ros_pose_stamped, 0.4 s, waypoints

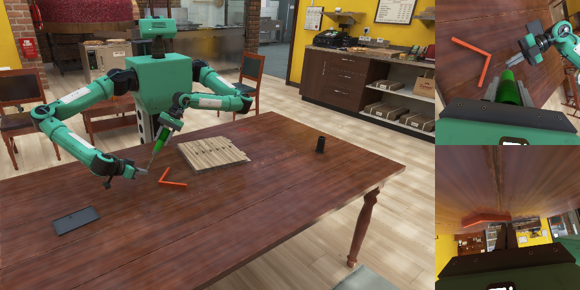R 505 -313 54, -14 84 -52, -99 -17 0, 2. L 489 -212 176, 10 -61 -79, -55 -70 46, 37. Base. Camera 1598 -678 747, -73 51 -45, 57 82 1
right_pose: {position: {x: 0.5049, y: -0.3134, z: 0.0538}, orientation: {x: -0.667, y: 0.563, z: 0.373, w: 0.315}}
right_gripper: {position: 0.0017}
left_pose: {position: {x: 0.4889, y: -0.2118, z: 0.1763}, orientation: {x: 0.910, y: -0.258, z: 0.138, w: 0.293}}
left_gripper: {position: 0.0371}
base: {forward: 0.0000, left: 0.0000, turn_left: 0.000}

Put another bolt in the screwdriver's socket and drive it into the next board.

right_pose: {position: {x: 0.5054, y: -0.3136, z: 0.0588}, orientation: {x: -0.705, y: 0.594, z: 0.297, w: 0.249}}
right_gripper: {position: 0.0003}
left_pose: {position: {x: 0.4885, y: -0.2132, z: 0.1766}, orientation: {x: 0.851, y: -0.412, z: 0.188, w: 0.266}}
left_gripper: {position: 0.0000}
base: {forward: 0.0001, left: -0.0002, turn_left: 0.000}
